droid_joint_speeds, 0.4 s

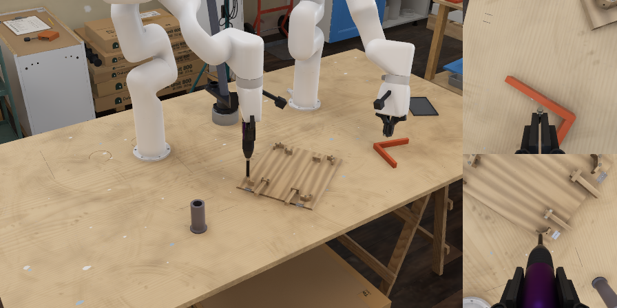R joints 19 -17 8 140 3 57 -41, 389 -158 195, 0 1 -100, 91 -41 0, 35. L joints -32 0 27 146 41 28 -118, 486 335 93, 24 -29 -93, -95 -25 -17, 2. Camera 1516 -924 983, -71 45 -54, 53 85 0

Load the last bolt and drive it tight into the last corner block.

[0.00, -0.01, -0.01, 0.01, 0.00, 0.00, -0.01, 0.99, 0.32, -0.04, 0.24, 0.11, 0.83, -0.12, 0.15, 0.98]
